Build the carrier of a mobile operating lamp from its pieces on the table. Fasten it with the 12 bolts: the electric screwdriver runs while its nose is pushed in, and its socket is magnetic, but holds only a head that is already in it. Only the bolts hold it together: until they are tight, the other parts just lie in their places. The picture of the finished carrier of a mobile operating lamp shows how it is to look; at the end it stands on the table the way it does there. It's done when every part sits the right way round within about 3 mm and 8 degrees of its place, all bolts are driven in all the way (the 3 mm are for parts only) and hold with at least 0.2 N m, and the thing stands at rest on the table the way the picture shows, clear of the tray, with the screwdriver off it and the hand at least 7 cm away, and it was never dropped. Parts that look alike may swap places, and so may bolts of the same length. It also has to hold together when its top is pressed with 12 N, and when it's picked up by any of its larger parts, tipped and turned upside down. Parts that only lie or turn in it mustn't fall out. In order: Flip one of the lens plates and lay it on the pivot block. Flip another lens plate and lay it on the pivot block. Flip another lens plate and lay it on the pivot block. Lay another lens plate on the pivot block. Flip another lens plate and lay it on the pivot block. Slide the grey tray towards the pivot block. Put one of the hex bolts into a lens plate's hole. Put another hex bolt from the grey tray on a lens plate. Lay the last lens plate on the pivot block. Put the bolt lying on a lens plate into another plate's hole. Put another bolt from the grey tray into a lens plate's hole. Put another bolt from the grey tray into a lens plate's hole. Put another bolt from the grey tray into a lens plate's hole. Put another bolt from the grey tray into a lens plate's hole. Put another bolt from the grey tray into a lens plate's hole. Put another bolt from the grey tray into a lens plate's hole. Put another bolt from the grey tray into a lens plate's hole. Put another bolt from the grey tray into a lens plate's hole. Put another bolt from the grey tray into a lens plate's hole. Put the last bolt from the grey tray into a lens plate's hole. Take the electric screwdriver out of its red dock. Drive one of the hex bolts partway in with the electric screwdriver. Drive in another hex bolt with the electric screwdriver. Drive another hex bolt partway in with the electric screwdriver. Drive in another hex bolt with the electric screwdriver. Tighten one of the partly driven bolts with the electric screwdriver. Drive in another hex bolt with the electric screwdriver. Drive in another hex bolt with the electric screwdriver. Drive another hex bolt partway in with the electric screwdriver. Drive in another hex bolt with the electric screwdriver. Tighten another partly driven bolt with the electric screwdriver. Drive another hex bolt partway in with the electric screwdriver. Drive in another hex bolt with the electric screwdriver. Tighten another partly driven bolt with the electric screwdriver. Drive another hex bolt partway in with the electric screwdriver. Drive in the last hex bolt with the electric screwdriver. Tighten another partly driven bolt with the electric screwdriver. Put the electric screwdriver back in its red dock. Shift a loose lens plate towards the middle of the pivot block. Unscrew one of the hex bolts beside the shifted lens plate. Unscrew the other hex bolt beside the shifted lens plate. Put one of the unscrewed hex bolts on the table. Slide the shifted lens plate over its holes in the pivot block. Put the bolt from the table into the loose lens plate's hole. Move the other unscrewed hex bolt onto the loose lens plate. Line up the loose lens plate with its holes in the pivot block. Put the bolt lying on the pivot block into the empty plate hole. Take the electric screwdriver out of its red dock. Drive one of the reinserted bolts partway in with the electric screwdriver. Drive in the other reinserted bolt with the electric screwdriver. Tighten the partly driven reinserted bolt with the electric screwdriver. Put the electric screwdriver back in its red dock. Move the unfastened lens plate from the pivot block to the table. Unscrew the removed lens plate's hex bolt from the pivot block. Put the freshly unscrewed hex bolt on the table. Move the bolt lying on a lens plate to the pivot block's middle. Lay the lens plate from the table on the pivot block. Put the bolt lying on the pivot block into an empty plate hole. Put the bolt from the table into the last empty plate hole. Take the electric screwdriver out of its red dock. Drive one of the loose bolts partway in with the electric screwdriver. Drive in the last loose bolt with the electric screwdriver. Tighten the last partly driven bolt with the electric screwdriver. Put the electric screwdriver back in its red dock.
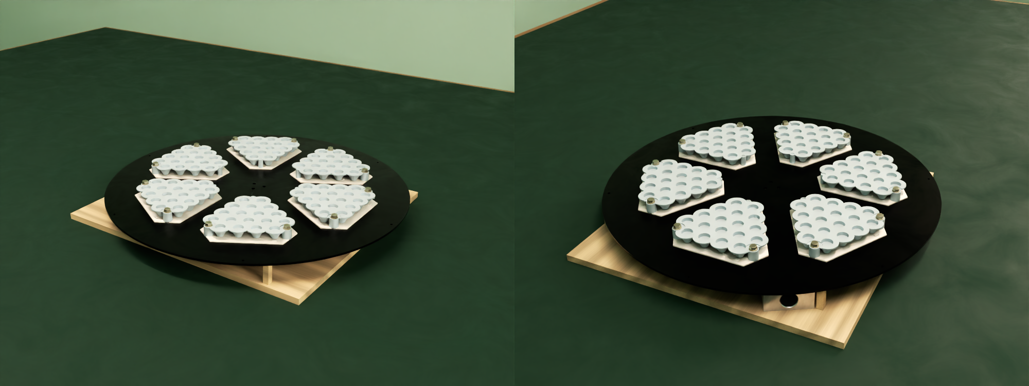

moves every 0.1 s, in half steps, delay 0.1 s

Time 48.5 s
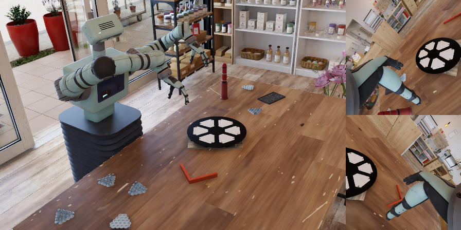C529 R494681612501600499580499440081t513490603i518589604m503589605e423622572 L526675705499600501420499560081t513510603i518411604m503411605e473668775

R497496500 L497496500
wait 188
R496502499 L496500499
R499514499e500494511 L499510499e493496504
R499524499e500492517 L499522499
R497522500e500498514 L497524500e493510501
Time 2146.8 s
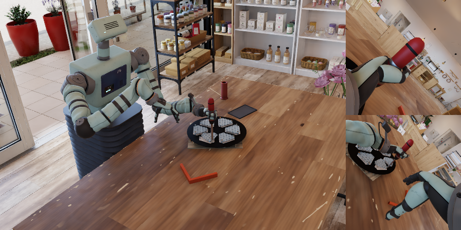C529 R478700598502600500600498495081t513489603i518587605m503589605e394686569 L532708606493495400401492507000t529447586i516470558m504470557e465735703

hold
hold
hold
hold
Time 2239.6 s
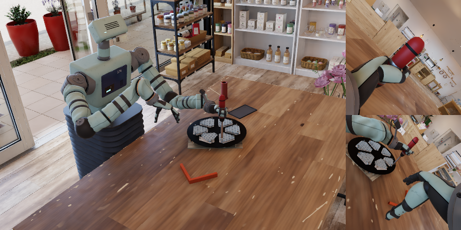C529 R478700598502600500600498496081t513489603i518587605m503589605e394686569 L543704604486495401401490514000t530446586i517469558m504469556e482727706

L499502504
L500502506503500500500
L500504506
L500504506
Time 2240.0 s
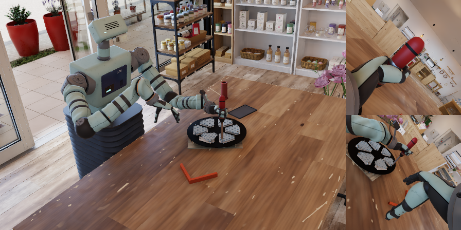C529 R478700598502600500600498496081t513489603i518587605m503589605e394686569 L543706605486496401401490514000t530446586i517469558m504469556e482727707

L501502504
L501502504501500501500
hold
L499500501
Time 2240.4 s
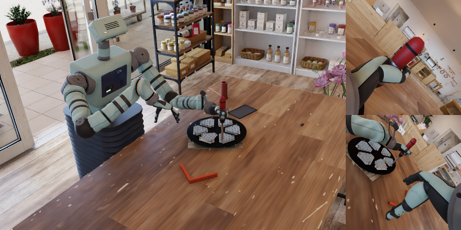C529 R478700598502600500600498496081t513489603i518587605m503589605e394686569 L544708605486496401402489514000t530446586i517469558m504469556e483728708

L499500501
L497500503501500499500
L497500503
L499494501i501492491
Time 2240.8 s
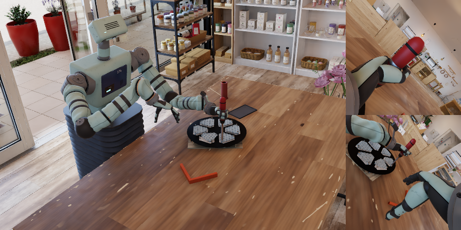C529 R478700598502600500600498495081t513489603i518587605m503589605e394686569 L544708605486497401401490514000t530446586i517469558m504469556e483728708

Lm501492493
hold
hold
hold
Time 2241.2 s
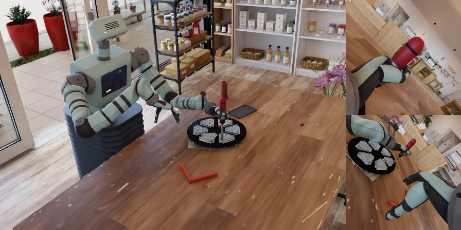C529 R478700598502600500600498495081t513489603i518587605m503589605e394686569 L544708605486497401402490514000t530446586i517469558m505469557e483728708

Li501492490
L499496501500500500500
Lm500492492
hold
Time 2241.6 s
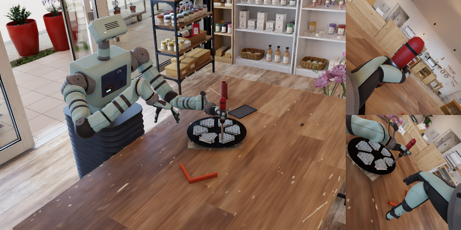C529 R478700598502600500600498496081t513489603i518587605m503589605e394686569 L544708605487497401402489514000t530446586i517469558m505469557e483728708

hold
hold
hold
hold
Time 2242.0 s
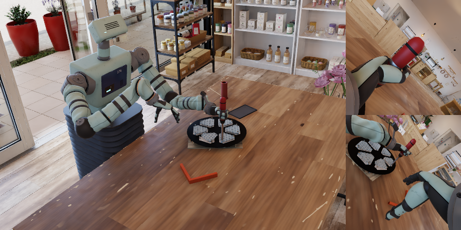C529 R478700598502600500600498496081t513489603i518587605m503589605e394686569 L544708605487497401402489514000t530446586i517469558m505469557e483728708

hold
hold
hold
hold
hold
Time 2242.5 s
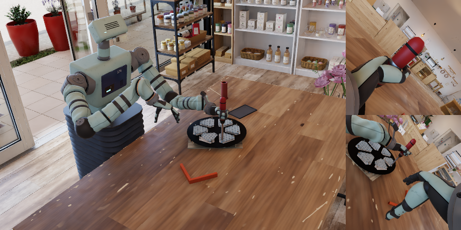C529 R478700598502600500600498496081t513489603i518587605m503589605e394686569 L544708605487497401402489514000t530446586i517469558m505469557e483728708

hold
hold
Lm500492492
hold
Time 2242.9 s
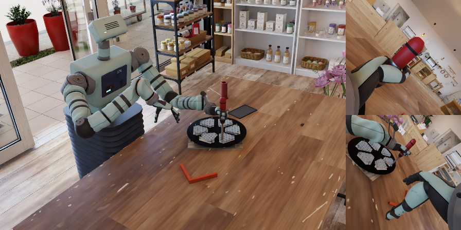C529 R478700598502600500600498496081t513489603i518587605m503589605e394686569 L544708605487497401402489514000t530446586i517469558m505469557e483728708

Li502492489
hold
hold
hold
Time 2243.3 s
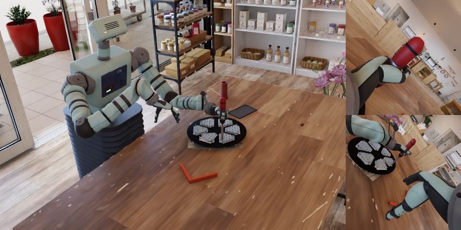C529 R478700598502600500600498496081t513489603i518587605m503589605e394686569 L544708605487497401402489514000t530447586i517469558m505469556e483728708

hold
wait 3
Li501492490
hold
hold
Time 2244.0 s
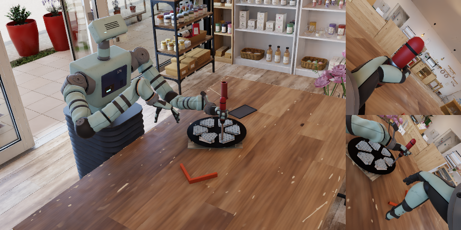C529 R478700598502600500600498495081t513489603i518587605m503589605e394686569 L544708605486497401402489514000t530447586i517469558m505469556e483728708

hold
hold
hold
hold
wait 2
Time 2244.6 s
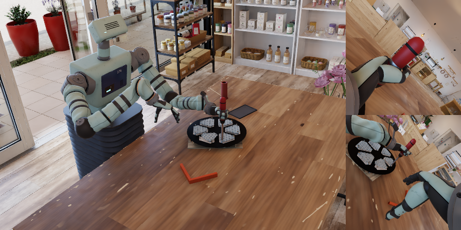C529 R478700598502600500600498496081t513489603i518587605m503589605e394686569 L544708605486497401402489514000t530447586i517469558m505469556e483728708

hold
hold
hold
hold
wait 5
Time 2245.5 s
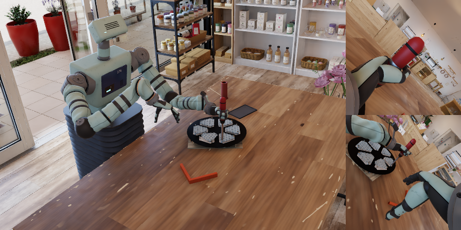C529 R478700598502600500600498496081t513489603i518587605m503589605e394686569 L544708605487497401402489514000t530447586i517469558m505469556e483728708

hold
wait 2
Li501492490
hold
hold
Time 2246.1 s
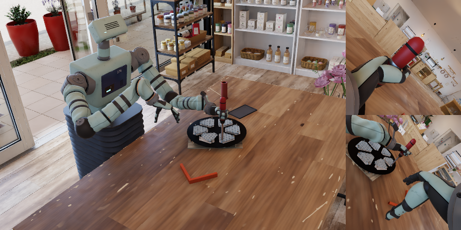C529 R478700598502600500600498496081t513489603i518587605m503589605e394686569 L544708605487497401402489514000t530447586i517469558m505469556e483728708

hold
hold
hold
hold
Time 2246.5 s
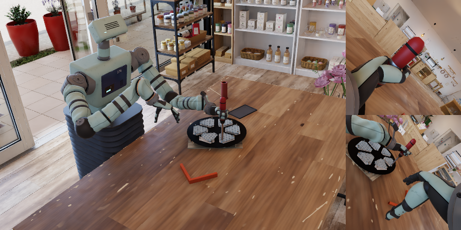C529 R478700598502600500600498496081t513489603i518587605m503589605e394686569 L544708605487497401402489514000t530447586i517469558m505469556e483728708

hold
hold
Lm499492492
hold
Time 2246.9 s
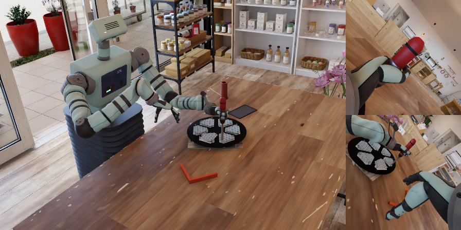C529 R478700598502600500600498495081t513489603i518587605m503589605e394686569 L544708605487497401402489514000t530447586i517469558m504469556e483728708

hold
hold
hold
Lm501492492
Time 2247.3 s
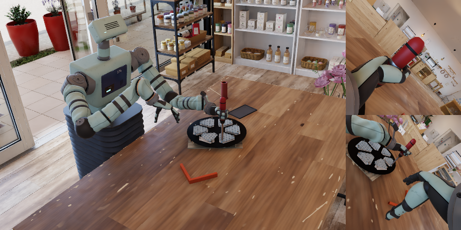C529 R478700598502600500600498495081t513489603i518587605m503589605e394686569 L544708605487497401402489514000t530447586i517469558m504469556e483728708

hold
hold
hold
hold
hold
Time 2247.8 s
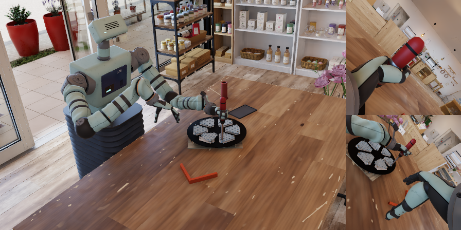C529 R478700598502600500600498496081t513489603i518587605m503589605e394686569 L544708605487497401402489514000t530447586i517469558m504469556e483728708

hold
hold
hold
hold
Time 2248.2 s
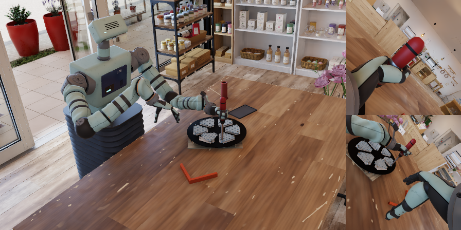C529 R478700598502600500600498496081t513489603i518587605m503589605e394686569 L544708605487497401402489514000t530447586i517469558m504469556e483728708

hold
hold
hold
Lm501492493
hold
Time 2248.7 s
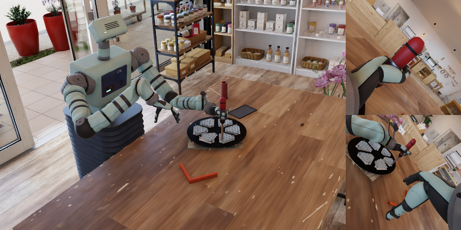C529 R478700598502600500600498496081t513489603i518587605m503589605e394686569 L544708605487497401402489514000t530447586i517469558m504469556e483728708

hold
Li501492489
hold
hold
hold
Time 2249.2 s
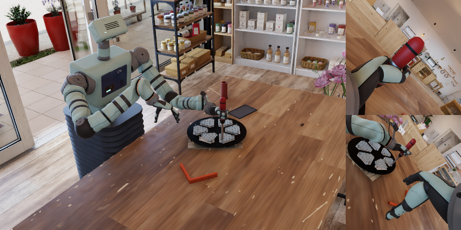C529 R478700598502600500600498496081t513489603i518587605m503589605e394686569 L544708605487497401402489514000t530447586i517469558m505469557e483728708

Lm500492492
hold
hold
hold
Lm500492493
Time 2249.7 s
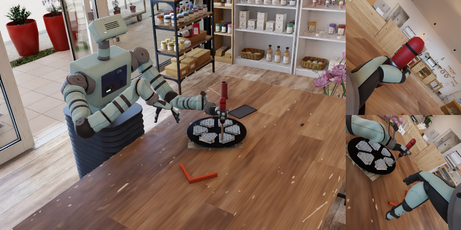C529 R478700598502600500600498495081t513489603i518587605m503589605e394686569 L544708605487497401402489514000t530447586i517469558m505469556e483728708

hold
hold
hold
Li501492490
hold
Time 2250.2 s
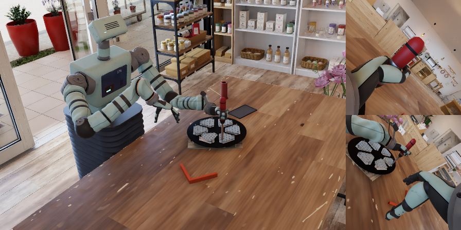C529 R478700598502600500600498496081t513489603i518587605m503589605e394686569 L544708605487497401402489514000t530447586i516469558m505469557e483728708

hold
L497496503
hold
L496496501
L494496503
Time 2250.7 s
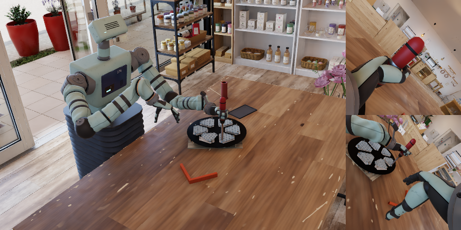C529 R478700598502600500600498496081t513489603i518587605m503589605e394686569 L544708605487497401402489514000t530447586i516469558m505469557e482728708

L496498504
L497500503
L497502503
L497504503499500501500
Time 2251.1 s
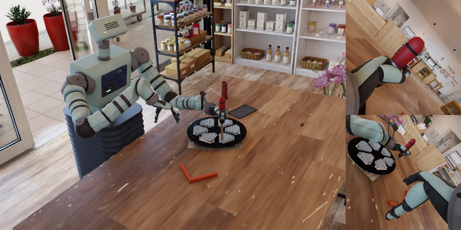C529 R478700599502600500600498496081t513489603i518587605m503589605e394686569 L543708606486497401401490514000t530447586i516469558m505469557e482728708

L499506501
L500508500i502492490
L500508500499500501500
hold
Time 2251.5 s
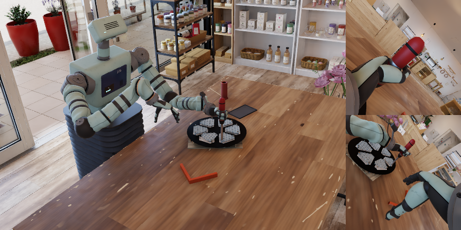C529 R478700599502600500600498495081t513489603i518587605m503589605e394687569 L543709606486497401402490514000t530447586i517469558m505469557e482728708

Lm500492492
hold
hold
L499502501i501492490
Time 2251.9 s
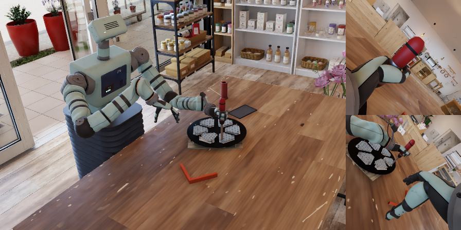C529 R478700599502600500600498495081t513489603i518587605m503589605e394687569 L543710606486497401402490514000t530447586i517469558m505469557e482728708

hold
L497502503
hold
L500502503
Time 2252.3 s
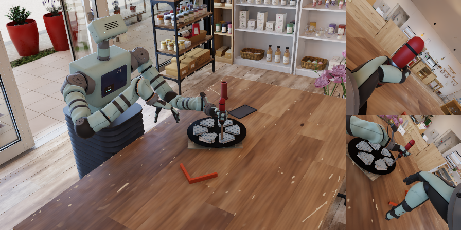C529 R478700599502600500600498496081t513489603i518587605m503589605e394687569 L543710606486497401402490514000t530447586i517469558m505469557e482728708

hold
L499504501
hold
L497502503
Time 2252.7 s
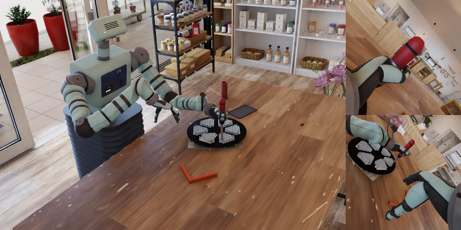C529 R478700599502600500600498495081t513489603i518587605m503589605e394687569 L543710606486497401402490514000t530447586i517469558m505469557e482728708

Li501492490
hold
hold
hold
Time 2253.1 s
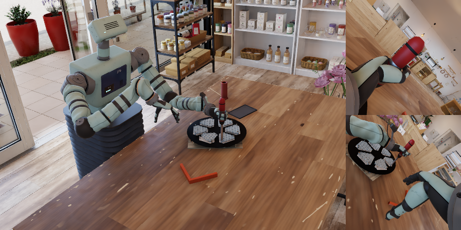C529 R478700598502600500600498495081t513489603i518587605m503589605e394687569 L543710606486497401402490514000t530447586i517469558m505469557e482728709

L499500501
L500496503
L500492503
L499490501500500500500
